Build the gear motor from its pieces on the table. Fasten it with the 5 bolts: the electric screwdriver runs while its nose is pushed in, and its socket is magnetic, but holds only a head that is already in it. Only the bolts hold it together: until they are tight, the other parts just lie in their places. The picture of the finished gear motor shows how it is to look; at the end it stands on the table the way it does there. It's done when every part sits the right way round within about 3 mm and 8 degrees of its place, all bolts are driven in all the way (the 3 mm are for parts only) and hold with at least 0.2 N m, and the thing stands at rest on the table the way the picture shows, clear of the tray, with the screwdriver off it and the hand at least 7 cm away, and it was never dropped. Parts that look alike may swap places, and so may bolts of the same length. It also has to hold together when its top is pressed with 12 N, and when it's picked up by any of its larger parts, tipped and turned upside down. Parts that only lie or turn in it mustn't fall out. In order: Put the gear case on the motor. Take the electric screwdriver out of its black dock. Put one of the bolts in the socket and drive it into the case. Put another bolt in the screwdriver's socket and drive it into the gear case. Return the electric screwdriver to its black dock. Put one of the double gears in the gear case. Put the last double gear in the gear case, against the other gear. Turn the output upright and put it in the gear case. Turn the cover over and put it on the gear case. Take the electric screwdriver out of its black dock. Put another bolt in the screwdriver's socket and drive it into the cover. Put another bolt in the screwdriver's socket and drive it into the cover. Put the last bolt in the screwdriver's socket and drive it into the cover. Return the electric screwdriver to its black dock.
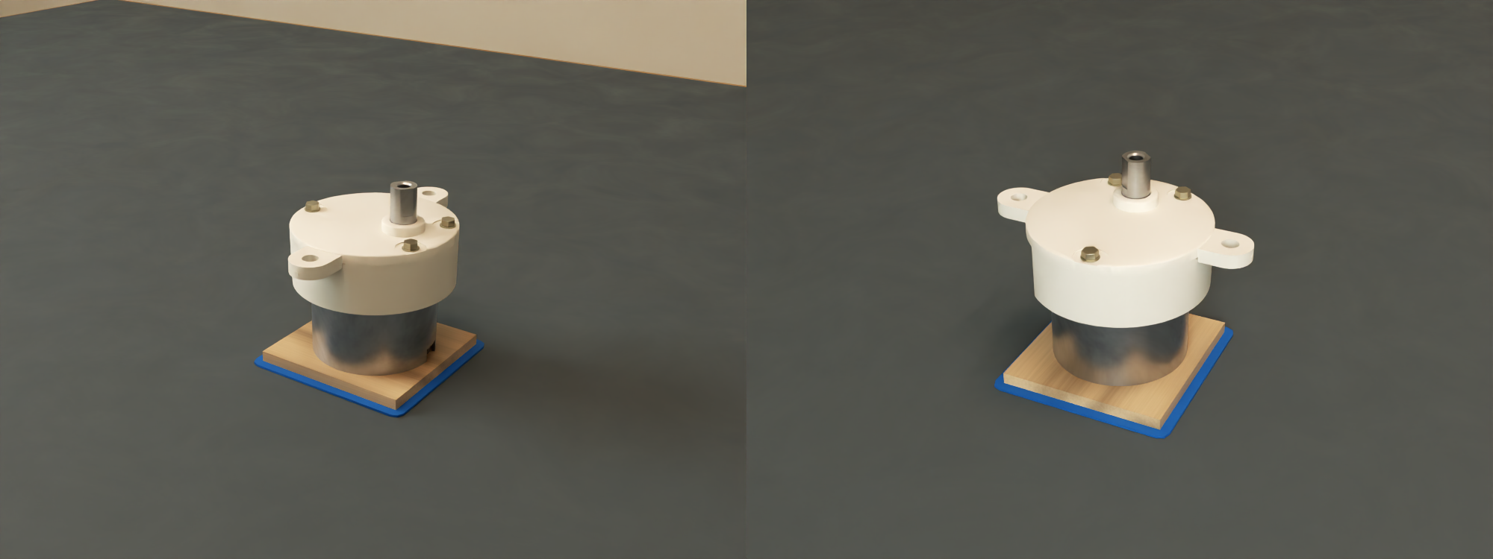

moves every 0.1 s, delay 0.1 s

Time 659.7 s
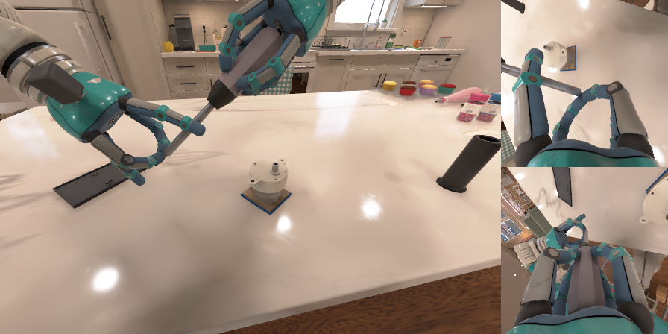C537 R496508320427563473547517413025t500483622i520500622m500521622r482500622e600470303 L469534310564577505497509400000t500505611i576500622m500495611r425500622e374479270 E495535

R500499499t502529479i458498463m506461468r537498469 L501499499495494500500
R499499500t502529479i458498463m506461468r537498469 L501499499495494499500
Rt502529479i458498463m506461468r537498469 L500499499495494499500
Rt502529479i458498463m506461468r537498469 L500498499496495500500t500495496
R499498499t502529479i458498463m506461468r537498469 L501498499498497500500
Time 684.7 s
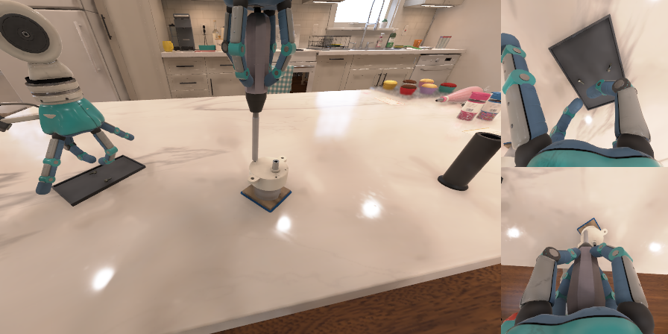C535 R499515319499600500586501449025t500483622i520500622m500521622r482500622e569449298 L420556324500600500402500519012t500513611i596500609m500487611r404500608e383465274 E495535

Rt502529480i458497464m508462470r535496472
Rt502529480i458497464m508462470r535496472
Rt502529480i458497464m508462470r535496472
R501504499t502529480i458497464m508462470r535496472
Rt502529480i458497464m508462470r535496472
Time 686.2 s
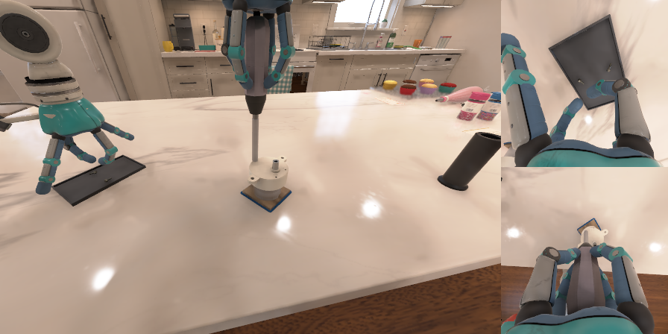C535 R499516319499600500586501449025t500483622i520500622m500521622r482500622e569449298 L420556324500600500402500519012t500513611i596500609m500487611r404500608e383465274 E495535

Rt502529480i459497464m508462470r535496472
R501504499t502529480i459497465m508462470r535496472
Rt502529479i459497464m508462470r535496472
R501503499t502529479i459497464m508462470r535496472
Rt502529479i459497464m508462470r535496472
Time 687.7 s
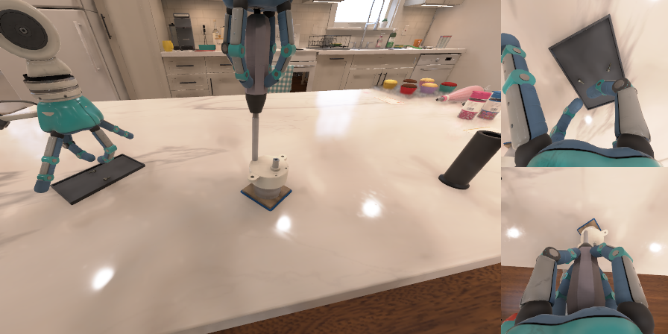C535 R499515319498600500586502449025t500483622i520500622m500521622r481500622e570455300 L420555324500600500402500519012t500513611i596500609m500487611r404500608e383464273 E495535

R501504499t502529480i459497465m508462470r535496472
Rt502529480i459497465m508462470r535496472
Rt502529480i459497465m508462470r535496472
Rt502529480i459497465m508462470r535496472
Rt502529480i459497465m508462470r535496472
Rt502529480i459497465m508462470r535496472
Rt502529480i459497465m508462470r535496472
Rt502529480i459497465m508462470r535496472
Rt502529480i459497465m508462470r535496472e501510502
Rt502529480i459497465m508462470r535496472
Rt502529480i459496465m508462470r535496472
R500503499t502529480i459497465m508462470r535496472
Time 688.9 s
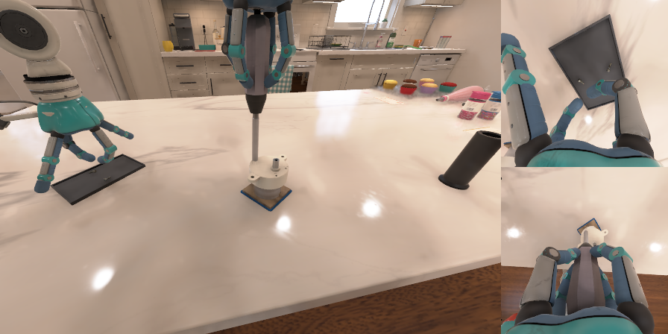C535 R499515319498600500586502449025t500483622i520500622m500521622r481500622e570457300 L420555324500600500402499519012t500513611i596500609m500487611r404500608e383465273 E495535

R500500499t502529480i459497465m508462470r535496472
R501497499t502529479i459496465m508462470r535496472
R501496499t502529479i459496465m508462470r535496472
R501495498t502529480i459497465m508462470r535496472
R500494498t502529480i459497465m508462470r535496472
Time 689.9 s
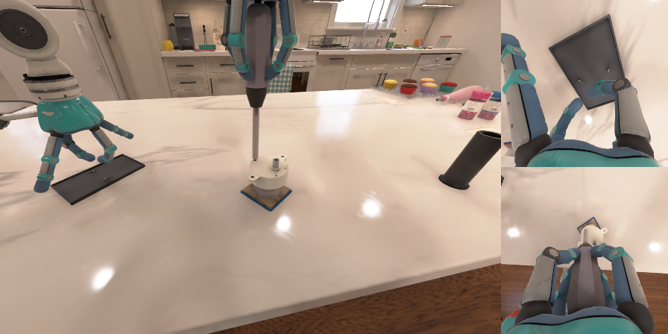C535 R500513318499600500586501449025t500483622i520500622m500521622r481500622e570455300 L420555324500600500402500519012t500513611i596500609m500487611r404500608e383464273 E495535

Rt502529479i459496464m508463470r535496472
Rt502529479i459496464m508463470r535496472
Rt502529479i459496464m508463470r535496472
Rt502529479i459496465m508462470r535496472
Rt502529479i459496465m508463470r535496472
Rt502529479i459496464m508463470r535496472
Rt502529479i459496464m508463470r535496472
Rt502529479i459496464m508463470r535496472
Rt502529479i459496465m508463470r535496472
Rt502529479i459496465m508463470r535496472
Rt502529479i459496464m508463470r535496472
Rt502529479i459496464m508463470r535496472
Rt502529479i459496464m508463470r535496472
Rt502529479i459496464m508463470r535496472
Rt502529479i459496464m508463470r535496472
Rt502529479i459496464m508463470r535496472
Rt502529479i459496464m508463470r535496472
Rt502529479i459496464m508463470r535496472
Rt502529479i459496464m508463470r535496472
Rt502529479i459496464m508463470r535496472
Rt502529479i459496464m508463470r535496472
Rt502529479i459496464m508463470r535496472
Rt502529479i459496464m508463470r535496472
Rt502529479i459496464m508463470r535496472
Rt502529479i459496464m508463470r535496472
Rt502529479i459496464m508463470r535496472
Rt502529479i459496464m508463470r535496472
Rt502529479i459496464m508463470r535496472
Rt502529479i459496464m508463470r535496472
Rt502529479i459496465m508463471r535496472
Rt502529479i459496465m508463471r535496472
Rt502529479i459496464m508463470r535496472
Rt502529479i459496464m508463470r535496472
Rt502529479i459496464m508463470r535496472
Rt502529479i459496465m508463471r535496472
Rt502529479i459496465m508463471r535496472
Rt502529479i459496464m508463470r535496472
Rt502529479i459496464m508463470r535496472
Rt502529479i459496464m508463470r535496472
Rt502529479i459496465m508463471r535496472
Rt502529479i459496465m508463471r535496472
Rt502529479i459496464m508463470r535496472
Rt502529479i459496464m508463470r535496472
Rt502529479i459496464m508463470r535496472
Rt502529479i459496465m508463471r535496472
Rt502529479i459496465m508463471r535496472
Rt502529479i459496464m508463470r535496472
Rt502529479i459496464m508463470r535496472
Rt502529479i459496464m508463470r535496472
Rt502529479i459496465m508463471r535496472
Rt502529479i459496465m508463471r535496472
Rt502529479i459496464m508463470r535496472
Rt502529479i459496464m508463470r535496472
Rt502529479i459496464m508463470r535496472
Rt502529479i459496465m508463471r535496472
Rt502529479i459496465m508463471r535496472
Rt502529479i459496464m508463470r535496472
Rt502529479i459496464m508463470r535496472
Rt502529479i459496464m508463470r535496472
Rt502529479i459496465m508463471r535496472
Rt502529479i459496465m508463471r535496472
Rt502529479i459496465m508463471r535496473
Rt502529479i459496465m508463471r535496473
Rt502529478i459496464m508463470r535496472
Rt502529479i459496464m508463471r535496472
Rt502529479i459496464m508463470r535496472
Rt502529479i459496464m508463470r535496472
Rt502529479i459496464m508463470r535495472
Rt502529479i459496465m508463471r535495472
Rt502529479i459496465m508463471r535495472
Rt502529479i459496464m508463470r535495472
Rt502529479i459496464m508463470r535495472
Rt502529479i459496464m508463470r535495472
Rt502529479i459496465m508463471r535495472
Rt502529479i459496465m508463471r535495472
Rt502529479i459496464m507463470r535495472
Rt502529479i459496464m507463470r535495472
Rt502529479i459496464m507463470r535495472
Rt502529479i459496465m507463471r535495472
Rt502529479i459496465m507463471r535495472
Rt502529479i459496464m507463470r535495472
Rt502529479i459496464m507463470r535495472
Rt502529479i459496464m507463470r535495472
Rt502529479i459496465m507463471r535495472
Rt502529479i459496465m507463471r535495472
Rt502529479i459496464m507463470r535495472
Rt502529479i459496464m507463470r535495472
Rt502529479i459496464m507463470r535495472
Rt502529479i459496465m507463471r535495472
Rt502529479i459496465m507463471r535495472 L500502499
Rt502529479i459496465m507463471r535495473 L500508499500498500500
Rt502529479i459496465m507463471r535495473 L500515499500497499500
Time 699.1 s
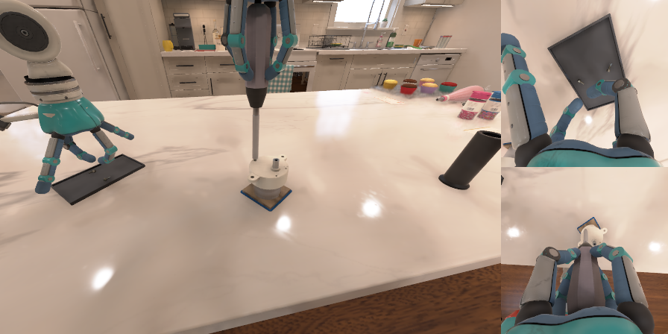C535 R500513318499600500586501449025t500483622i520500622m500521622r481500622e570455300 L420556324500600500402500519012t500513611i596500609m500487611r404500608e383465273 E495535

Rt502529479i459496464m507463471r535495472 L500519499500497499500
Rt502529479i459496464m507463471r535495472 L500518498500498500500
Rt502529479i459496465m507463471r535495473 L500514498
Rt502529479i459496465m507463471r535495473 L499508499
Rt502529479i459496465m507463471r535495473 L498504499
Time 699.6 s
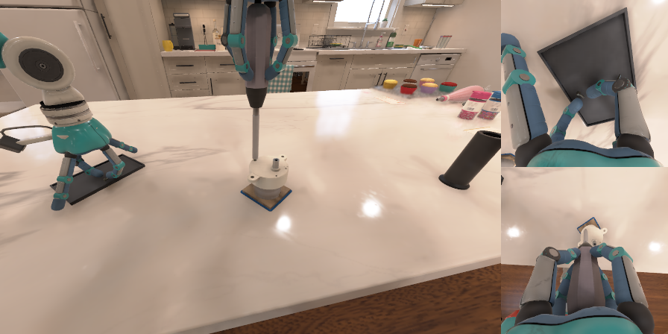C536 R500513318499600500586501449025t500483622i520500622m500521622r481500622e570455300 L419566323500600500401500515012t500513611i596500609m500487611r404500608e384471275 E495535

Rt502529479i459496464m507463471r535495472 L497501499
Rt502529479i459496464m507463471r535495472 L496500499
Rt502529479i459496465m507463471r535495473 L496500499m500499500
Rt502529479i459496465m507463471r535495473
Rt502529479i459496465m507463471r535495473 Lt500501500
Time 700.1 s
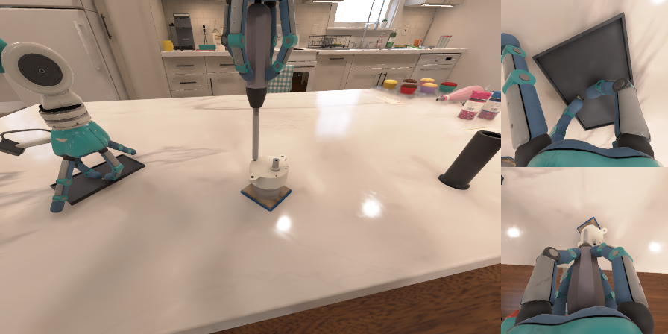C535 R500513318499600500586501449025t500483622i520500622m500521622r481500622e570455300 L418566323500600500401500515013t500513611i596500609m500486611r404500608e384472274 E495535

Rt502529479i459496464m507463471r535495472
Rt502529479i459496464m507463471r535495472
Rt502529479i459496465m507463471r535495473
Rt502529479i459496465m507463471r535495473
Rt502529479i459496465m507463471r535495473 Lm500500501
Rt502529479i459496464m507463471r535495472 Lt500501501
Rt502529479i459496464m507463471r535495472
Rt502529479i459496465m507463471r535495473 Lt500500501
Rt502529479i459496465m507463471r535495473
Rt502529479i459496465m507463471r535495473
Rt502529479i459496464m507463471r535495472
Rt502529479i459496464m507463471r535495472 Lm500501500
Rt502529479i459496465m507463471r535495473
Rt502529479i459496465m507463471r535495473
Rt502529479i459496465m507463471r535495473
Rt502529479i459496464m507463471r535495472 Lt500501500
Rt502529479i459496464m507463471r535495472
Rt502529479i459496465m507463471r535495473
Rt502529479i459496465m507463471r535495473
Rt502529479i459496465m507463471r535495473
Rt502529479i459496465m507463471r535495473 Lm500499500
Rt502529479i459496465m507463471r535495473
Rt502529479i459496465m507463471r535495473
Rt502529479i459496465m507463471r535495473
Rt502529479i459496465m507463471r535495473 Lt500500501
Rt502529479i459496465m507463471r535495473 Lm500499501
Rt502529479i459496465m507463471r535495473
Rt502529479i459496465m507463471r535495473
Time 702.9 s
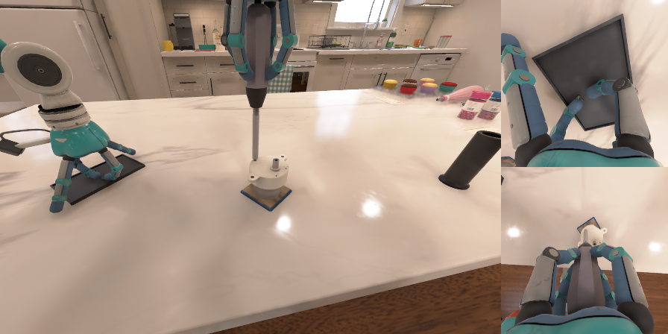C535 R500513318499600500586501449025t500483622i520500622m500521622r481500622e570455300 L418566323500600500401500515013t500513611i596500609m500486611r404500608e384471274 E495535

Rt502529479i459496465m507463471r535495473
Rt502529479i459496465m507463471r535495473
Rt502529479i459496465m507463471r535495473
Rt502529479i459496465m507463471r535495473 Lt500495500m500505500
Rt502529479i459496465m507463471r535495473
Rt502529479i459496465m507463471r535495473 Lt500495500m500505500
Rt502529479i459496465m507463471r535495473 Lt500495500m500505500
Rt502529479i459496465m507463471r535495473 Lt500495500m500505500
Rt502529479i459496465m507463471r535495473 Lm500505500
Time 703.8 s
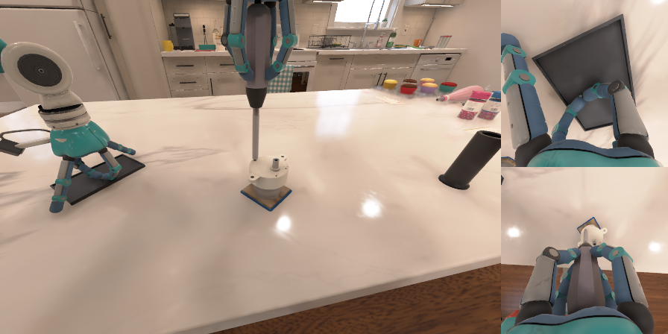C535 R500513318499600500586501449025t500483622i520500622m500521622r481500622e570455300 L418566323500600500401500515000t500506611i596500609m500493611r404500608e384472274 E495535

Rt502529479i459496465m507463471r535495473 Lt500500499m500502499
Rt502529479i459496465m507463471r535495473 Lt500497497i499500501m500505496r502500502
Rt502529479i459496465m507463471r535495473 Li497500502r503500503
Rt502529479i459496465m507463471r535495473 Lt500496498i496500503m500505496r504500503
Rt502529479i459496465m507463471r535495473 Li496500503m500506496r504500503
Rt502529479i459496465m507463471r535495473 Lt500495497i495500504m500507495r504500503
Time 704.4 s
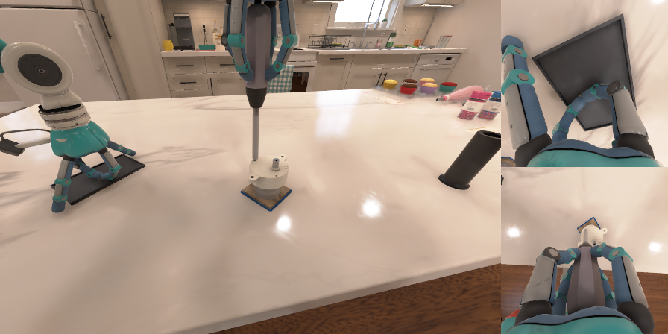C535 R500513318499600500586501449025t500483622i520500622m500521622r481500622e570455300 L418566323500600500401500515000t500505611i592500612m500494611r407500612e384471274 E495535

Rt502529479i459496465m507463471r535495473 Li495500504m500508494r505500504
Rt502529479i459496465m507463471r535495473 Lt500494496i494500504m500509493r505500504
Rt502529479i459496465m507463471r535495473 Li494500504m500510493r506500504
Rt502529479i459496465m507463471r535495473 Lt500493495m500511492
Rt502529479i459496465m507463471r535495473 Li494500504
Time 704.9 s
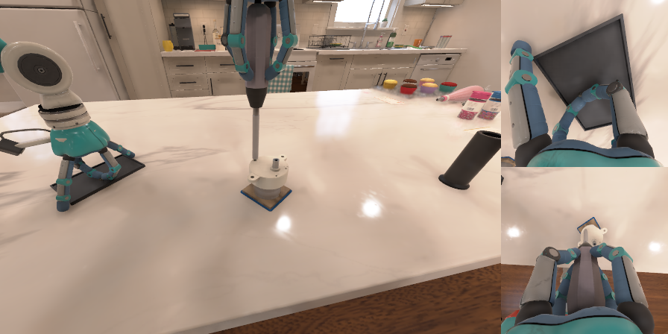C535 R500513318499600500586501449025t500483622i520500622m500521622r481500622e570455300 L418566323500600500401500515000t500505611i587500616m500494611r411500614e384471274 E495535

Rt502529479i459496465m507463471r535495473 L500497499r506500504
Rt502529479i459496465m507463471r535495473 L501489499
Rt502529479i459496465m507463471r535495473 L502481498501503500500i494500503
Rt502529479i459496465m507463471r535495473 L504473497501509500500i496500502r506500504
Rt502529479i459496465m507463471r535495473 L506473497500517500500i496500502r506500503
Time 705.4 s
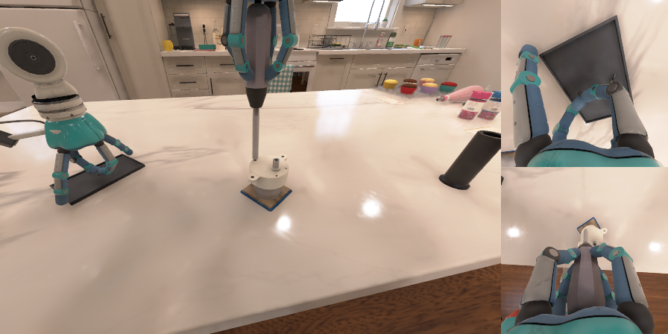C536 R500513318499600500586501449025t500483622i520500622m500521622r481500622e570455300 L419559323500600500402500521000t500504611i580500620m500494611r416500618e382467273 E495535

Rt502529479i459496465m507463471r535495473 L508481495500526500500i496500502
Rt502529479i459496465m507463471r535495473 L510490494500532500500r503500502e501493500
Rt502529479i459496465m507463471r535495473 L511493494500534500500i497500501r504500502
Rt502529479i459496465m507463471r535495473 L512494493500534500500r503500501
Rt502529479i459496465m507463471r535495473 L511495492500534500500r501500500
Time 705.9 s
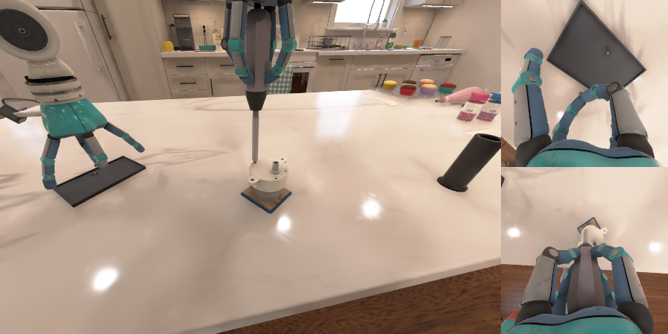C537 R502508326499600500586501449025t500483622i520500622m500521622r481500622e573450307 L426549328500600500424500566000t500504611i576500622m500494611r422500621e385459280 E495535

Rt502529479i459496465m507463471r535495473 L511493494500534500500r501500500
Rt502529479i459496465m507463471r535495473 L511493493500534500500
Rt502529479i459496465m507463471r535495473 L511494493500534500500
Rt502529479i459496465m507463471r535495473 L511494494501533499500
Rt502529479i459496465m507463471r535495473 L511494494500533499500
